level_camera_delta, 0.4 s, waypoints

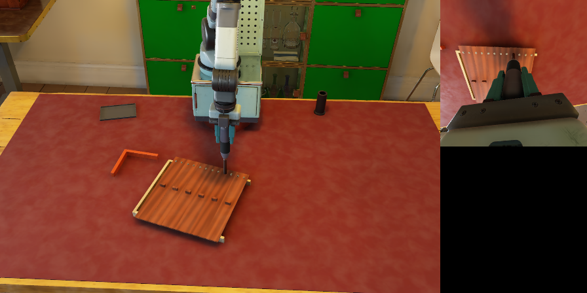R 11 945 1171, 0 100 -2, 99 0 -13, 34. Camera 1129, 0 64 77, 100 1 0

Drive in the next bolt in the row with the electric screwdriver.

R500505501500500500467
